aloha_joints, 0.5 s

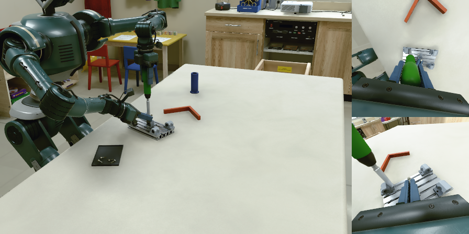R joints 69 29 -113 117 -13 -44 -91, 410 56 59, 57 68 -46, 77 -64 1, 3. L joints 96 39 -89 118 96 -92 -41, 379 117 199, 0 0 -100, 87 -50 0, 36. Torso joints 353. Base. Camera 1052 -1245 682, -34 85 -39, 93 37 -1
[1.674, 0.673, -1.555, 2.055, 1.674, -1.605, -0.707, 0.33, 1.206, 0.514, -1.965, 2.041, -0.220, -0.767, -1.590, 0.03, 0.353, 0.000, 0.000, 0.000]

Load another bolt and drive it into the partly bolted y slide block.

[1.693, 0.676, -1.533, 2.051, 1.703, -1.623, -0.710, 0.24, 1.206, 0.510, -1.970, 2.034, -0.208, -0.765, -1.591, 0.00, 0.353, 0.000, 0.000, 0.000]
